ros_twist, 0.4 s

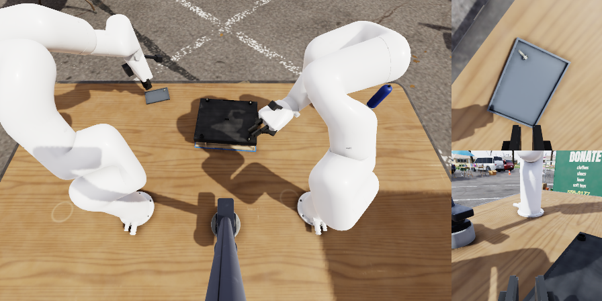R 332 -114 114, -54 82 -20, 83 55 0, 15. L 589 354 100, 0 0 -100, -76 -65 1, 10. Head 0 63. Camera -97 0 788, 45 0 -89, 0 -100 0

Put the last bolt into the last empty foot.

right_twist: {linear: {x: 0.008, y: -0.011, z: 0.020}, angular: {x: 0.00, y: 0.00, z: 0.00}}
right_gripper: {position: 0.015}
left_twist: {linear: {x: 0.000, y: 0.000, z: 0.000}, angular: {x: 0.00, y: 0.00, z: 0.00}}
left_gripper: {position: 0.010}
head: {pan: 0.00, tilt: 0.00}
